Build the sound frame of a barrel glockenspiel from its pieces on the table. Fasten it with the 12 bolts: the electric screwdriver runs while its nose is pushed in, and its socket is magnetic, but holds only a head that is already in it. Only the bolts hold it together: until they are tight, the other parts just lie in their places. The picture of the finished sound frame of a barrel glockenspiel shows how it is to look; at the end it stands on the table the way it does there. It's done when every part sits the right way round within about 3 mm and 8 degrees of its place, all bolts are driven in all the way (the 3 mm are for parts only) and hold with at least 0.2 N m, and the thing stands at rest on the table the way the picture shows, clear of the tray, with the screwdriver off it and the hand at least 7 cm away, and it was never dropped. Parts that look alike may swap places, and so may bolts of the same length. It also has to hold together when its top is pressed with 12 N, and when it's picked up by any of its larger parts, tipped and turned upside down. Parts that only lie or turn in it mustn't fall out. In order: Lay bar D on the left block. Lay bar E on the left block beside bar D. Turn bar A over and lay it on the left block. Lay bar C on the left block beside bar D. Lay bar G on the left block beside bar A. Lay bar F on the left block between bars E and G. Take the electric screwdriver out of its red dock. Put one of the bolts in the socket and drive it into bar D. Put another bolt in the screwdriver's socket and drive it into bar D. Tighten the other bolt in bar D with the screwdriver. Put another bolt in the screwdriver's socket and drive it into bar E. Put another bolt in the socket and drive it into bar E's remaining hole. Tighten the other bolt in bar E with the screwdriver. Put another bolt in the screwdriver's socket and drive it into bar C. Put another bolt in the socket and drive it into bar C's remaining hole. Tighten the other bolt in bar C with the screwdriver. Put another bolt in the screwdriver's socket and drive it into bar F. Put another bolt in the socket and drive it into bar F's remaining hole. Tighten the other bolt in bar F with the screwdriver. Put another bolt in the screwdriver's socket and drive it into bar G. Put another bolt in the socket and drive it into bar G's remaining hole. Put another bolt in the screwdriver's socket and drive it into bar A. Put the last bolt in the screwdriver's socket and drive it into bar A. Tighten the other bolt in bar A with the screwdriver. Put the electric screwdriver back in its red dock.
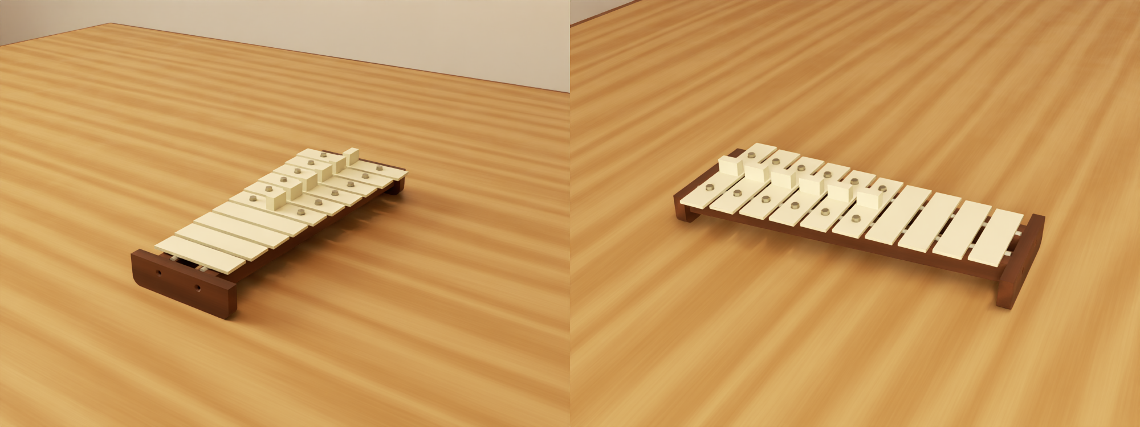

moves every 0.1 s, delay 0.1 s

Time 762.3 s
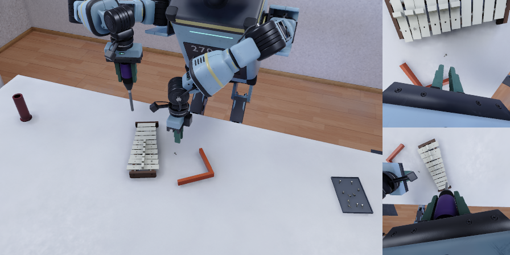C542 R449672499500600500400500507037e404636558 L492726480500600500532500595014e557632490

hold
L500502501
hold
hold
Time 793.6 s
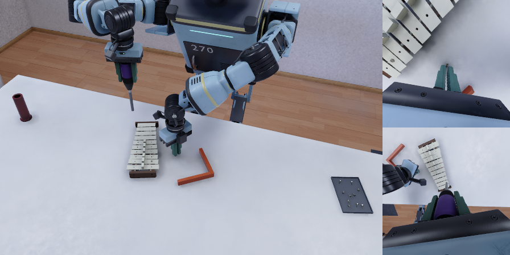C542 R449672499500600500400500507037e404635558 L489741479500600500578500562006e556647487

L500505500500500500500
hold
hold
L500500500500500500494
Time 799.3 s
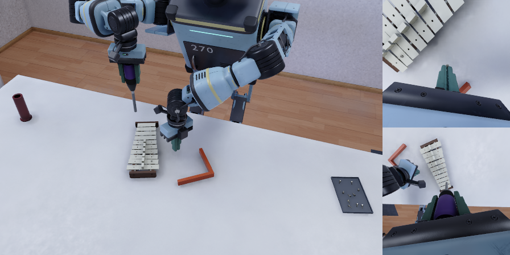C542 R455673497500600500400500507037e408635554 L489733480488599504575506566002e566643483

R535505488 L497493506513489525500
R536504488 L496494506514489526500
R536504488 L496493506516490526500
R535504488 L497492507517491525500
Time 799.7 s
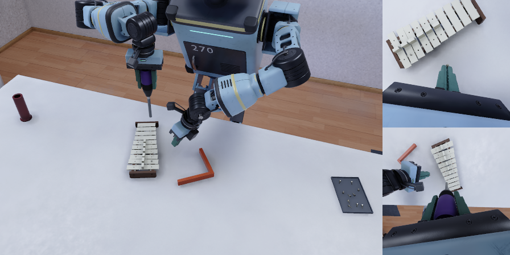C542 R470676492499600500400499507037e417635544 L487729482451585517558518580002e587653479

R534504488e525497481 L498491507517491525500
R528503490 L499491506518493525500
R522502492 L499490505519494524500
R515501494 L499490504518494523500
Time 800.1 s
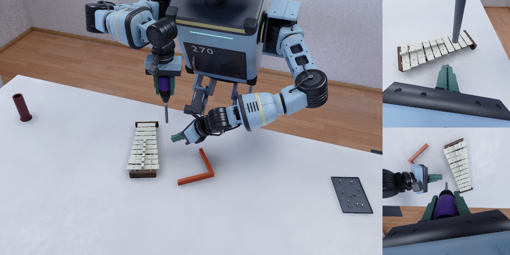C542 R484678487499600500400499507037e427634537 L486725485421554528541514590002e604677482

R508501497 L500492504517495521500
R503500499 L501493504514497518500
R501499500 L501494503512499514500
L500496502509499510500
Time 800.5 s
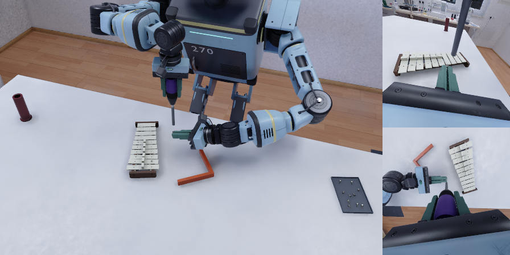C542 R487678486499600500400500507037e429635535 L487722486408522531533503594002e610698492

L499497502505500507500
L500499501502500503500e499511508
L500500501
hold
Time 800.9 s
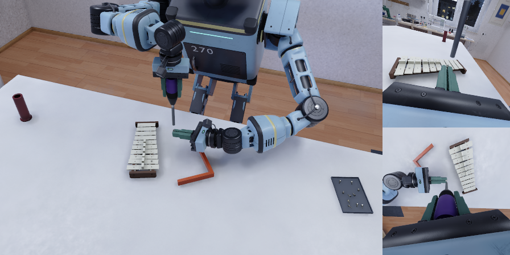C542 R487678486500600500400500507037e429634535 L487721487406513532532500595002e610703495

hold
hold
hold
hold
L500500500
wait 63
R500498500
R500496501498499500500
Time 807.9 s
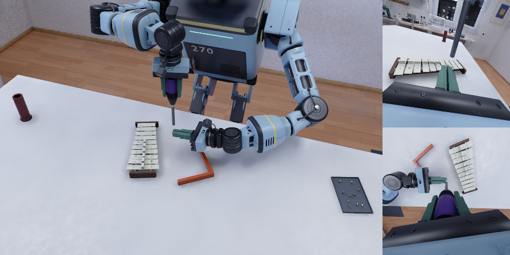C542 R487678486499600500400500507037e429634535 L487721487406513532532500595002e610703495

R500495502497499500500
R499495502498500501500
R499496501499501500500
R500498500499500500500
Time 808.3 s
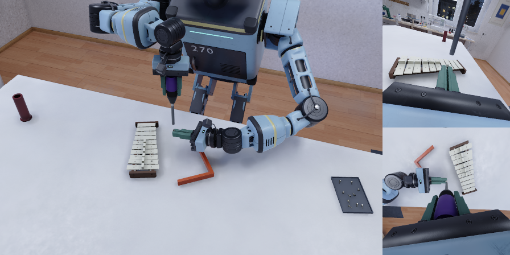C542 R487677486499600496400499507037e428633536 L487721487406513532532500595002e610703495

hold
hold
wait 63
R500500500
R501505500
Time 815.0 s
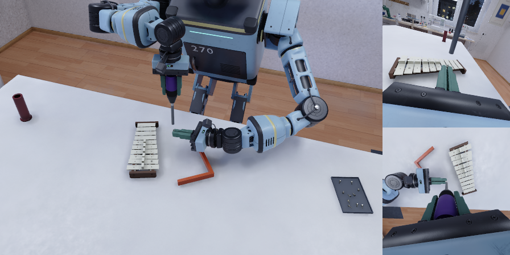C542 R487677486499600496400499507037e428634536 L487721487406513532532500595002e610703495

R501510500
R501513500
R501513499
R500510500
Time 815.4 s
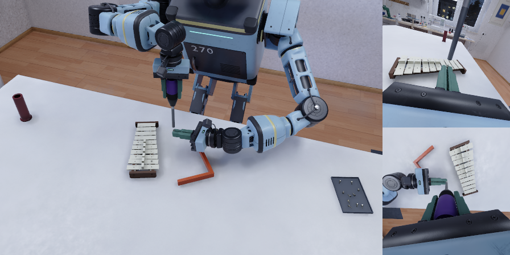C542 R487682486499600496400499507037e427636536 L487721487406513532532500595002e610703495

R500506500 L500499500
R500505500
R501506500
R501507500
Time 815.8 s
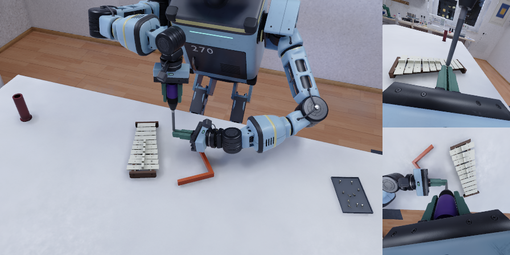C542 R487684486499600496400499507037e427638535 L487721487406513532532499595002e610703495

R500507500
R500506500
R500503500
R500499500
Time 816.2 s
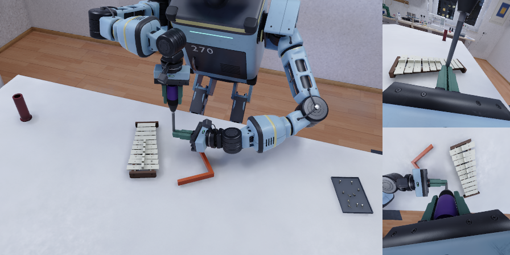C542 R487686486499600496400499507037e427638535 L487721487406514532532499595002e610703495

R500497501
R500499501
hold
R500501500
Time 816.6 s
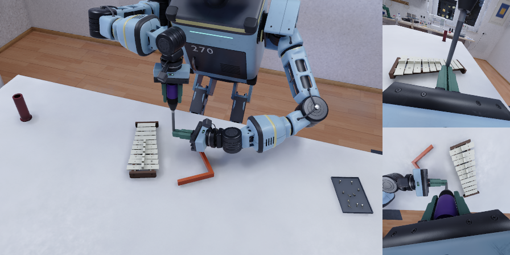C542 R487684486499600496400499507037e427638535 L487721487406513532532500595001e610703495

hold
hold
hold
hold
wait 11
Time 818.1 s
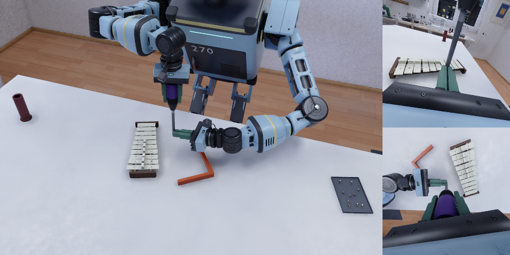C542 R487684486499600496400499507037e427638535 L487721487406513532532500595001e610703495

hold
hold
hold
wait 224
L500500500500500501516
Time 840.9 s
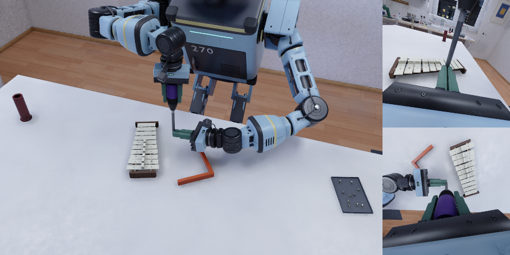C542 R487684486499600496400499507037e427638535 L487721487406513532532500595001e610703495

hold
L500499501
hold
hold
hold
